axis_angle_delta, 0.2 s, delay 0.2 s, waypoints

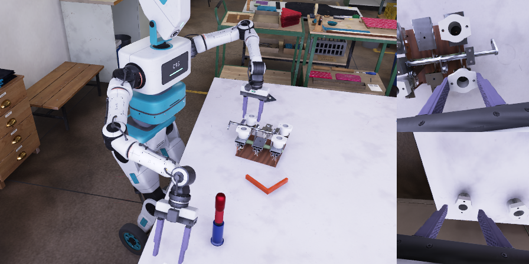R 559 -635 90, 11 -49 -86, 97 23 -1, 74. L 443 224 134, 0 0 -100, -99 -12 0, 63. Base. Camera 1007 -1217 1041, -43 72 -55, 85 53 2

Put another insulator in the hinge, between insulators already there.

right position: 0.2 -0.7 -1.3; rotation: 0.94 0.21 0.28 0.5
left position: 0.0 0.0 -0.5; gripper: 5.3
base: 0.0 0.0 0.0
